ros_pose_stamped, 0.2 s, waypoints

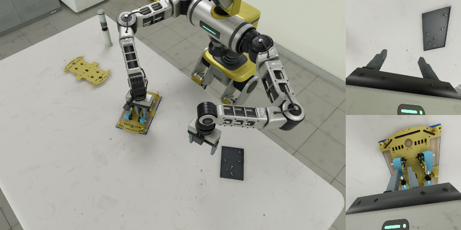R 479 -33 805, 1 1 -100, 54 -84 -1, 22. L 431 309 897, 0 0 -100, -26 97 1, 84. Base. Camera 858 651 1822, -38 -46 -80, -76 65 -1
right_pose: {position: {x: 0.4791, y: -0.0327, z: 0.8052}, orientation: {x: -0.960, y: -0.279, z: -0.006, w: 0.005}}
right_gripper: {position: 0.0224}
left_pose: {position: {x: 0.4306, y: 0.3091, z: 0.8971}, orientation: {x: 0.130, y: -0.991, z: -0.003, w: 0.001}}
left_gripper: {position: 0.0844}
base: {forward: 0.0000, left: 0.0000, turn_left: 0.000}

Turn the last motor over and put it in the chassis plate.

right_pose: {position: {x: 0.4790, y: -0.0328, z: 0.8134}, orientation: {x: -0.960, y: -0.280, z: -0.008, w: 0.004}}
left_pose: {position: {x: 0.4306, y: 0.3091, z: 0.8970}, orientation: {x: 0.130, y: -0.991, z: -0.002, w: 0.001}}
base: {forward: 0.0001, left: 0.0000, turn_left: -0.001}
